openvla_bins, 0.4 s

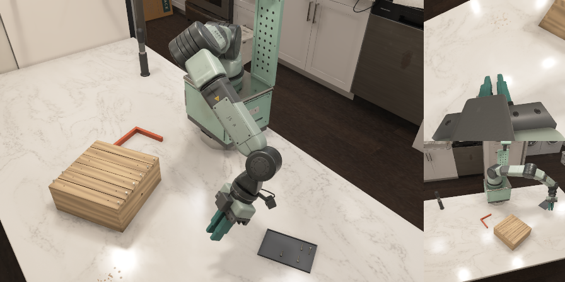R 8 228 958, -50 79 34, -40 -57 72, 15. Camera 913, 0 -78 -62

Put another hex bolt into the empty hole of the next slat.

200 143 143 114 88 98 30
